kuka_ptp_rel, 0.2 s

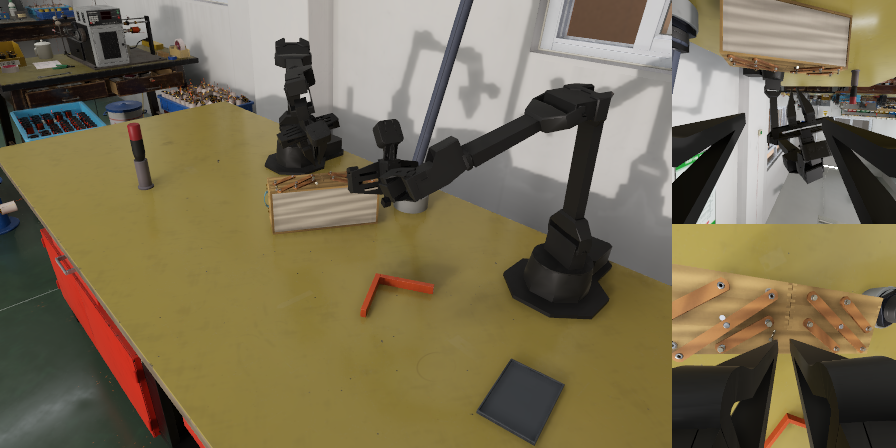R joints 54 21 70 13 97 -16, 279 -93 187, -26 2 -97, -91 33 25, 10. L joints 29 6 110 79 74 -113, 316 111 235, -30 -91 -28, 95 -31 1, 66. Camera 1002 781 664, -58 -64 -50, -74 67 1

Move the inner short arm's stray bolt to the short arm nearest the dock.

R: PTP_REL {A1 3.43, A2 2.20, A3 -2.70, A4 -7.10, A5 1.80, A6 10.17}
